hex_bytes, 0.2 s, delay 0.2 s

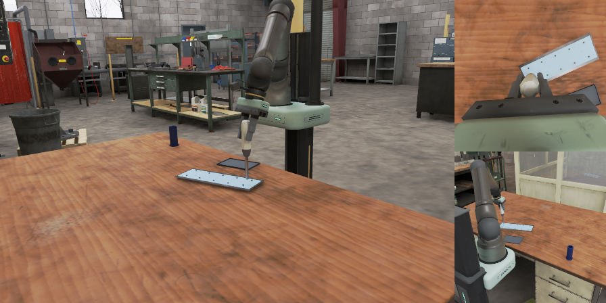R 49 274 1206, -27 94 -20, -61 -1 79, 30. Base. Camera 1209, -1 26 97, 100 3 0

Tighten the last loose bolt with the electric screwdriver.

8447E7824800800800FFF800800800
